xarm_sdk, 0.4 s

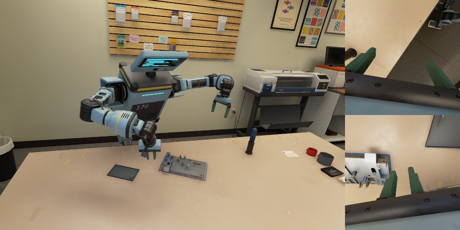R 517 -206 98, -24 25 -94, -56 -83 -8, 25. L 450 377 230, 1 -17 -99, -100 -1 0, 110. Base. Camera 1310 -683 731, -74 56 -38, 58 81 7
right.set_servo_cartesian([517.2, -205.6, 98.3, -175.2, 19.8, -32.3])
right.set_gripper_position(196)
left.set_servo_cartesian([450.3, 377.0, 230.2, -179.8, -9.7, -89.4])
left.set_gripper_position(849)
base.move(0.0, 0.0, 0.0)

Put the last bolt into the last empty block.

right.set_servo_cartesian([516.0, -286.0, 73.8, -172.3, 37.9, -39.8])
left.set_servo_cartesian([450.3, 377.2, 230.3, -179.8, -9.7, -89.4])
